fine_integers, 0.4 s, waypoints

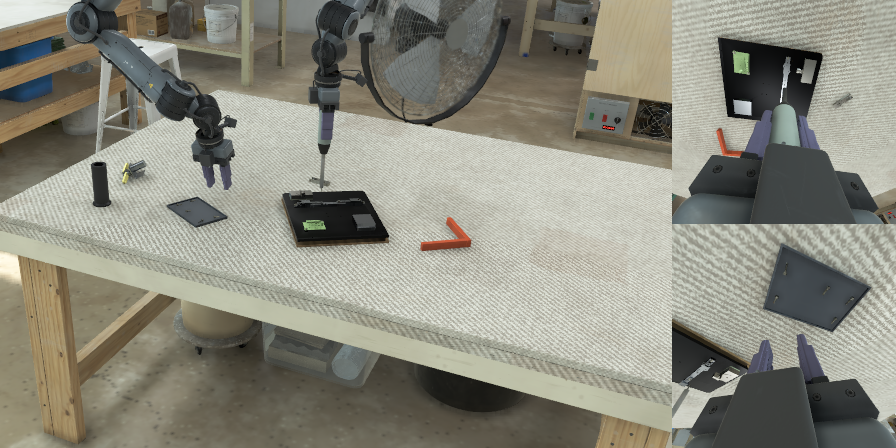R 175 -198 848, -2 23 -97, -95 -31 -6, 37. L 375 -16 992, 1 0 -100, -71 70 -1, 35. Base. Camera 1470 -1508 1663, -51 73 -45, 80 60 6
17540,-19837,84792,-24014,17255,2198,3676,37541,-1640,99203,-12075,28947,-76,3484,0,0,0

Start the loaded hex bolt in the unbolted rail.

13692,-23185,82903,-19324,21778,2420,2539,37577,-1632,99317,-12083,28942,-76,42,1,1,0
